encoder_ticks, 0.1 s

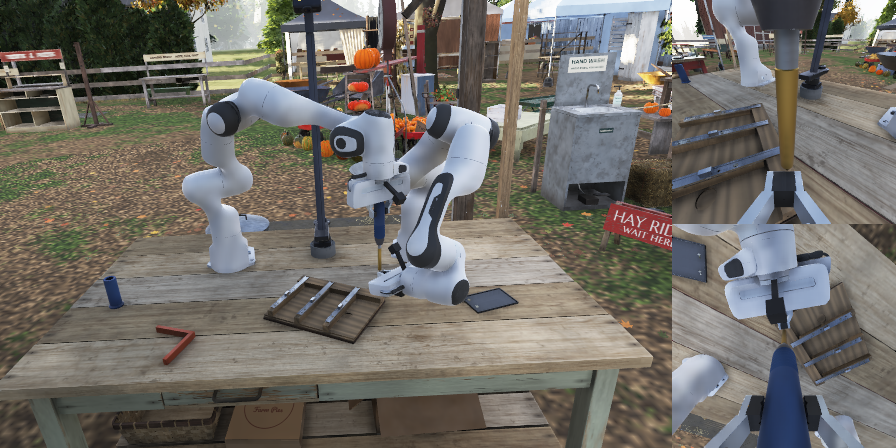R joints 32 22 29 93 -10 69 33, 416 189 328, -1 0 -100, 50 -87 -1, 32. L joints -30 40 34 121 29 89 30, 425 196 125, -75 -63 -19, -64 77 0, 0. Camera 1645 69 798, -93 -1 -38, 1 100 -5
2412,2293,2380,3107,1931,2832,2427,32,1702,2499,2431,3427,2377,3058,2390,0

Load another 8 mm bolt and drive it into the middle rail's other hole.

2412,2292,2380,3106,1931,2831,2427,0,1702,2499,2430,3426,2377,3058,2390,0
